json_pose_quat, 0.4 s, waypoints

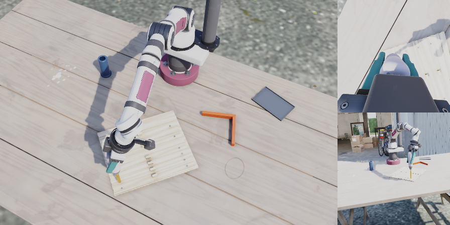R 562 37 166, 14 -30 -94, -91 -42 0, 36. Camera 862 392 1091, -49 -25 -83, -46 89 0
{"arm": {"position": [0.562, 0.037, 0.166], "rotation": [0.090, 0.830, -0.531, 0.144], "gripper": 0.036}}

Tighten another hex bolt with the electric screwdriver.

{"arm": {"position": [0.561, 0.038, 0.164], "rotation": [0.091, 0.830, -0.532, 0.144], "gripper": 0.026}}
